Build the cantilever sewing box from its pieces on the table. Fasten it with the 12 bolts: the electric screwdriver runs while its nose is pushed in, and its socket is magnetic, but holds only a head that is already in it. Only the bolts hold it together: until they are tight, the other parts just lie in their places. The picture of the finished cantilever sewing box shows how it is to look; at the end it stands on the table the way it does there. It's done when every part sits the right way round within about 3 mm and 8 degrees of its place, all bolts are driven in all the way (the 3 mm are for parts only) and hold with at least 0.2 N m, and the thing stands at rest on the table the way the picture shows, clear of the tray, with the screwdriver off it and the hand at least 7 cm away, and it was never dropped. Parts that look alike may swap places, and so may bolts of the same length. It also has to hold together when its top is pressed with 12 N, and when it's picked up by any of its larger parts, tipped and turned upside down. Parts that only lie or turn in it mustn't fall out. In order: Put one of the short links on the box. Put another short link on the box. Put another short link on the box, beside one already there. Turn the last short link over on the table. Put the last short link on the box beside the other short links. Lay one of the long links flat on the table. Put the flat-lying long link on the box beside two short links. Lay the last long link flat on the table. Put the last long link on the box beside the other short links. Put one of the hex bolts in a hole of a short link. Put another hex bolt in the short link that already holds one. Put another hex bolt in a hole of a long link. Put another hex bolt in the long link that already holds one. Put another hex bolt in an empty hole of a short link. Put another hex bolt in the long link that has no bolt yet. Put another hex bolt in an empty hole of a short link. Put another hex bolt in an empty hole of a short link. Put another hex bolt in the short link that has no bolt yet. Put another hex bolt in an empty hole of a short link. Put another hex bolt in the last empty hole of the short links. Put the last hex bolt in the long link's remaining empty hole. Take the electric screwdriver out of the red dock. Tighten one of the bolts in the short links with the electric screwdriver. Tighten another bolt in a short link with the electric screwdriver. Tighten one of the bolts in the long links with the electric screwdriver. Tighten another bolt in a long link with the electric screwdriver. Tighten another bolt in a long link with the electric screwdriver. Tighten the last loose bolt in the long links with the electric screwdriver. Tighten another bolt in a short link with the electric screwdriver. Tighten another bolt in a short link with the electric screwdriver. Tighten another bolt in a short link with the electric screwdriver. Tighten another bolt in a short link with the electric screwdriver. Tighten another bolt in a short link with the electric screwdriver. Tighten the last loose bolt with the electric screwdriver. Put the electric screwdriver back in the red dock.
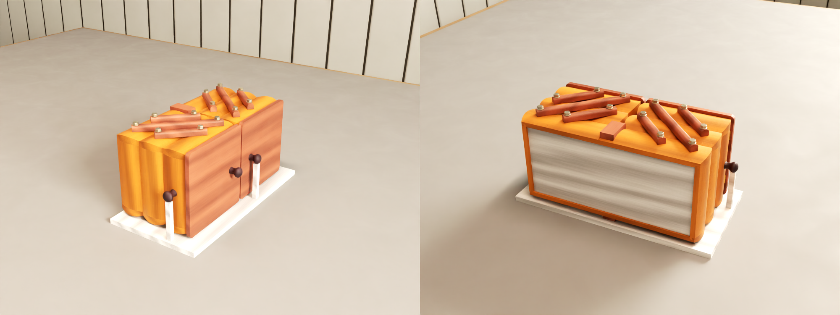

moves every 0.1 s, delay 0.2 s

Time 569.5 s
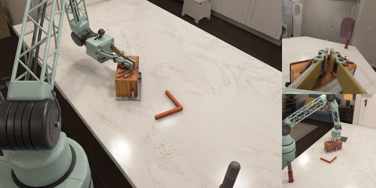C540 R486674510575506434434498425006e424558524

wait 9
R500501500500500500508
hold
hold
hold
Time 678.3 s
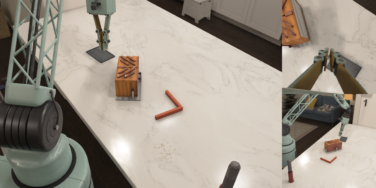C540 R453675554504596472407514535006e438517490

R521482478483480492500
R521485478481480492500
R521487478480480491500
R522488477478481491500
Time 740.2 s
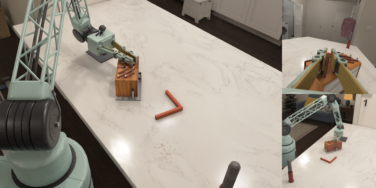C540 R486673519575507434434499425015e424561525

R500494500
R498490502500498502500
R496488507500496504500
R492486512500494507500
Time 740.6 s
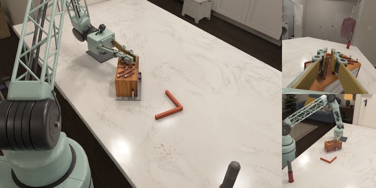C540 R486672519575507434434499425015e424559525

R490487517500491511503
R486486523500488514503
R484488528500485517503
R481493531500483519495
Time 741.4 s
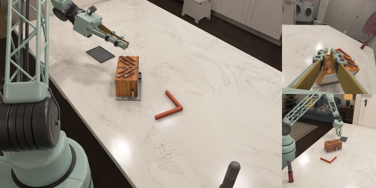C540 R474663538585538463469477408012e410530504

R480508533501482522500
R480510533501482522500
R480513533501482523500
R480516533501481523500
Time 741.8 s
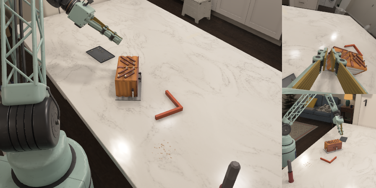C540 R467665550579558480497472404012e410522496

R480518534501481523500
R479521533501482523500
R480523533501482523500
R481526531501482523500
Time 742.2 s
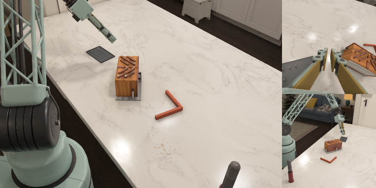C540 R456672566558581499533475409012e416515489

R483528529502484522500
R485528526502486520500
R486528523502487517500
R490526518502490514500
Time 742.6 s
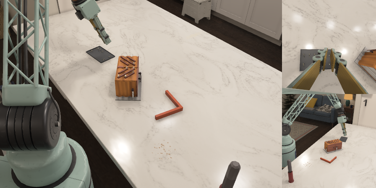C540 R448682579532594509559487420012e424517492

R493521513502493511500
R496514507502495508500
R498509503
R500505500
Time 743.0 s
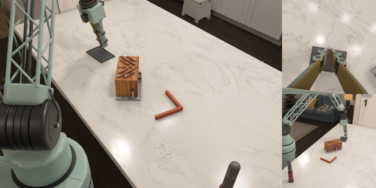C540 R444692586516598513570498429012e429522497

R501503499500500501500
hold
R500500500
hold
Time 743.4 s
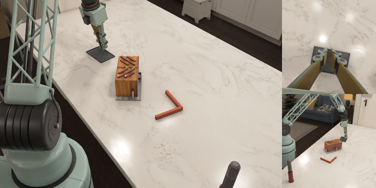C540 R444693586513598514571500430012e430522497

R500500500
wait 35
R500501500
R500502500
R500503501
R500505500
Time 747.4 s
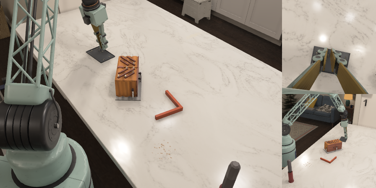C540 R444694586513598514571500430012e430522497

R500506500500501500500
R500506500
R500506501
R500505500
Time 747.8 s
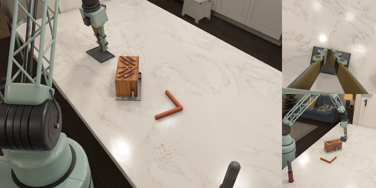C540 R444696586513598513571500429012e430524498

R500504500
R500503500
R500503500
hold
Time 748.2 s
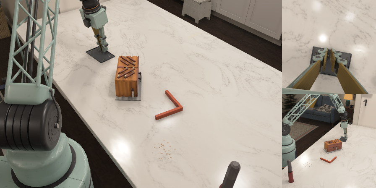C540 R444698586513598513571500429012e430525500

hold
R500501500
R500501500500500500494
R500501500500500500494
R500501500500500500494
hold
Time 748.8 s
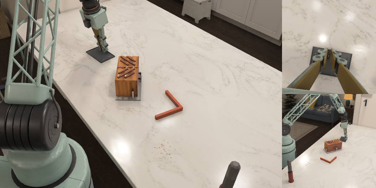C540 R444698586513598513571500429012e430525500

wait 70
R500500500
R500498500
R500495499
R501490498500501499500
R502485494500503497500
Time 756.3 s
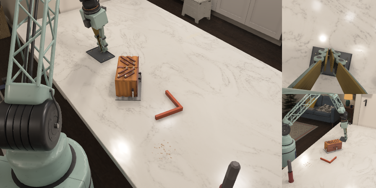C540 R444698586513598513571500429006e430524499

R503480489500505494500
R505475483500507491500
R507471476500510487500
R509469470500513484500
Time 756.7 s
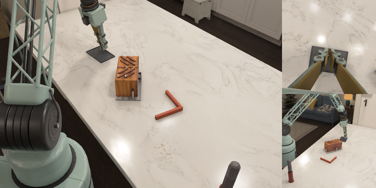C540 R445691583519597513567497426006e427519493

R511469466500516481500
R513470462499517478500
R513474460499518477500
R513476461499518477500
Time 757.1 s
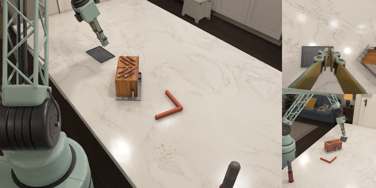C540 R449680571538592510552488416006e420512487

R513478460499519477500
R513481459498519476500
R512484459498519476500
R512487459498519476500
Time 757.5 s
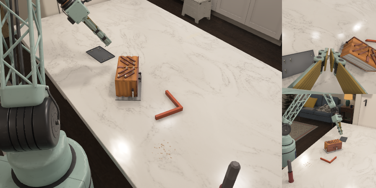C540 R454670554563577498524478405006e411511484

R512489459498520477500
R512492460498520477500
R512495460499519477500
R512498459499519476500
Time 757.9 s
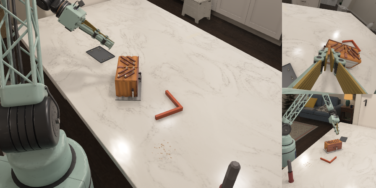C540 R460663535582553476487476404006e403521494

R512501458498520476500
R511505460498519478500
R510508463498517480500
R509511466499516482500
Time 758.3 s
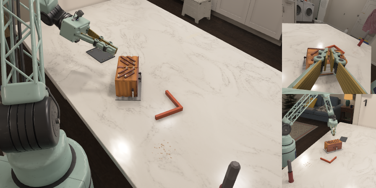C540 R465663518585527454456486411006e404536508

R507512473499513485500
R506511480499510489500
R503510487499507493500
R502509493499504496500
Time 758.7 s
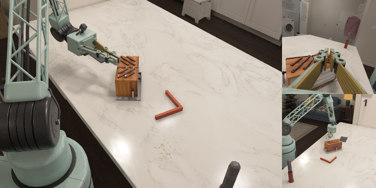C540 R469667505578508438438498421006e409551519

R501506497
R501503499500501500500
hold
hold
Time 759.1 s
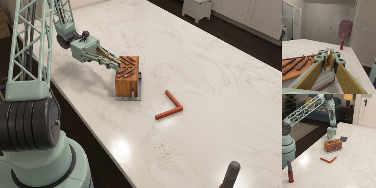C540 R470671502575503434434501425006e411556522

hold
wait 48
R500500500501500500500
R500500500502500501500
hold
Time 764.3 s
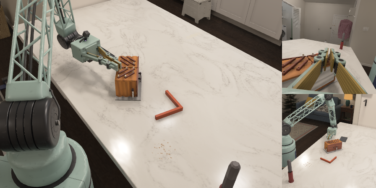C540 R470671502575503434434501425006e411555522

hold
hold
hold
hold
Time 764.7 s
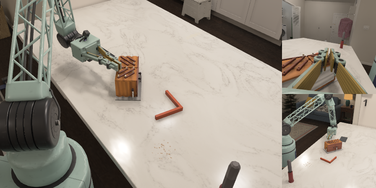C540 R470671502575505434434502425006e411554521

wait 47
R500501500
R500502500
R500502500
R500502500
hold
R500501500
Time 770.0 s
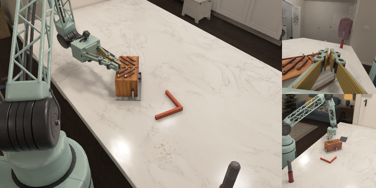C540 R470671502575505434434502425006e411555521

hold
hold
hold
hold
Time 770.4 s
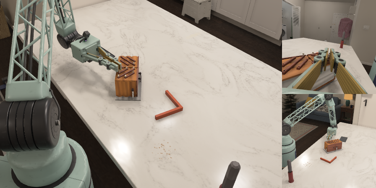C540 R470672502575505434434502425006e411555522

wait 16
R500501500
R500502500
R500502500
R500502500
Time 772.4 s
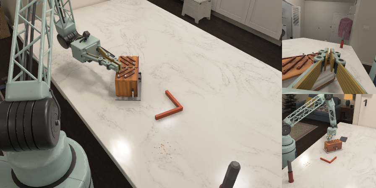C540 R470672502575505434434502425006e411555522

R500502500
R500502500
R500502500
R500502500
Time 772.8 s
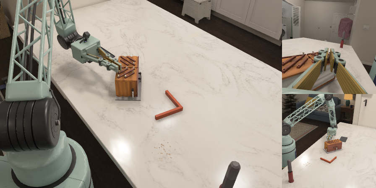C540 R470673502575505434434502425006e411556522

hold
R500501500
hold
hold
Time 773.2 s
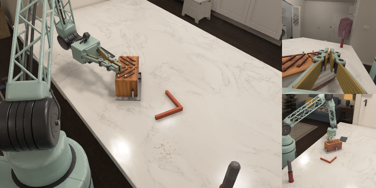C540 R470673502575505434434502425006e411557522

hold
hold
hold
hold
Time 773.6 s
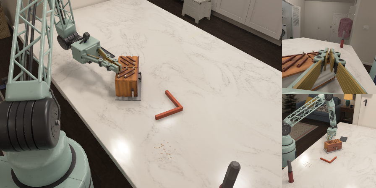C540 R470673502575505434434502425006e411557522

hold
hold
hold
hold
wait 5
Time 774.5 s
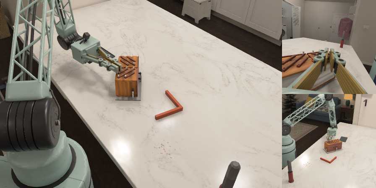C540 R470673502575505434434502425006e411557522

R500501500500500500508
hold
hold
hold
hold
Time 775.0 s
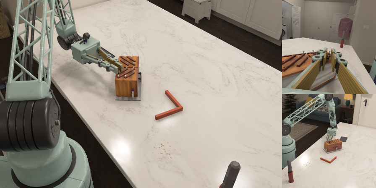C540 R470674502575505434434502425015e411557523

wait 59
R500499500
hold
R500498500
R500496500
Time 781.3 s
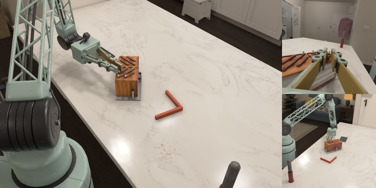C540 R470673502575505434434502425015e411557522

R500494500
R499492503500499502500
R497489508500497504500
R495486514500494506500
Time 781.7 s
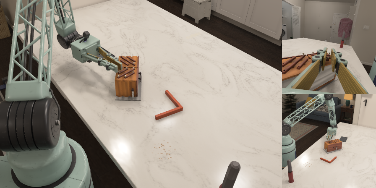C540 R470672502575505434434502425015e411555522

R494486521500491510500
R492487528499488513503
R489488534499485516500
R487492539500483519500
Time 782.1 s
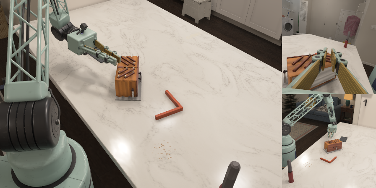C540 R467665511581516444444492417015e406543513

R486495542500482521495
R486499545500481521494
R486503545500481521500
R486505544501481522500
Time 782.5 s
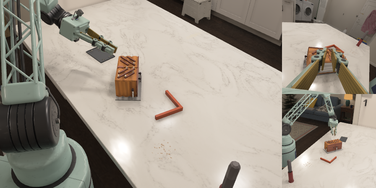C540 R461663528585539463470478407013e402528501

R486508545501481522500
R485510544501481522500
R485514544501481523500
R485516544501481523500
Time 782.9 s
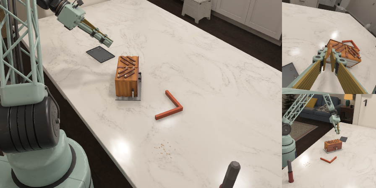C540 R456665545578560481498473404012e403520493

R485518545501480523500
R485521544501480523500
R486523543502481524500
R486525542502482523500
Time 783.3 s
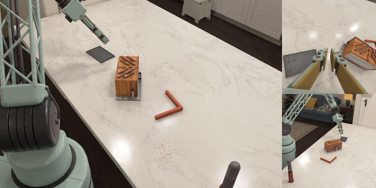C540 R448673565557582500535476409012e411515489

R487527539502483522500
R488528536502485520500
R491528531502487517500
R492526525502489515500
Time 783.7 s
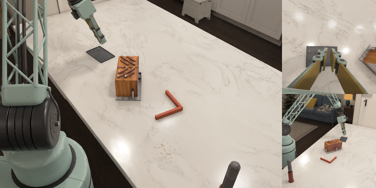C540 R443683582531595509560488421012e420518493

R495521518503492511500
R498516512502495508500
R498510506502497505500
R500507502
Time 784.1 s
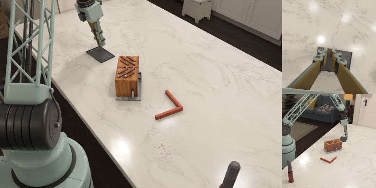C540 R441691589517598512569497428012e426523498

hold
R500501500
hold
hold
